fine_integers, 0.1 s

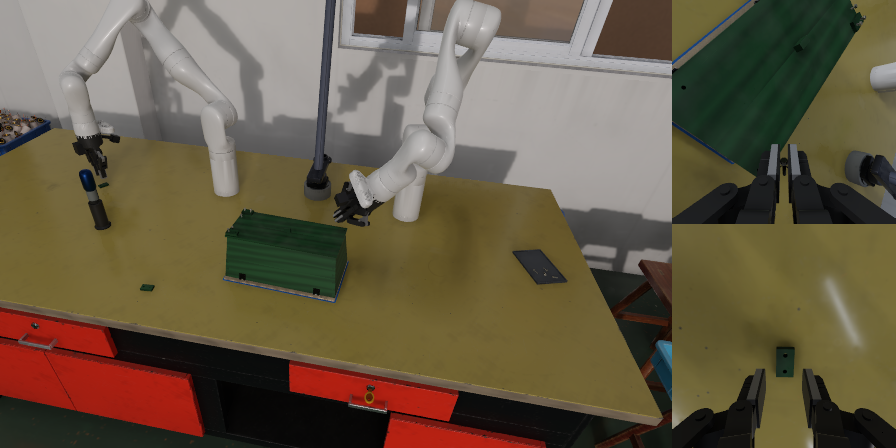R 139 -772 62, 0 0 -100, 50 86 0, 30. L 411 149 201, -23 -59 -77, -65 -49 58, 6. Camera 1310 262 809, -81 -11 -58, -17 98 5
13886,-77151,6218,-8167,-30324,-31,2994,41143,14890,20113,22499,-9688,270,588

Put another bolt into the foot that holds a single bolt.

13874,-77157,6225,-8169,-30334,-37,2993,43024,9539,20611,20090,-11885,1700,26
